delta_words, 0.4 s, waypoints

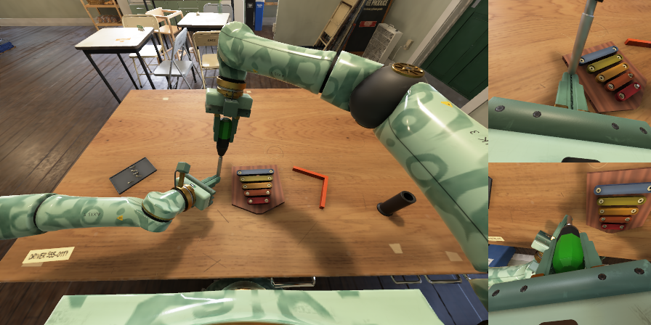R -58 328 337, -20 93 -30, 96 25 16, 33. L -95 469 282, 48 51 71, 83 -1 -56, 1. Base. Camera 544, 0 80 60, 100 0 0

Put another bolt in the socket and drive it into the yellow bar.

R up 5 away 1 tipaway 0 close 33 L right 1 up 3 away 1 tipaway 1 close 1
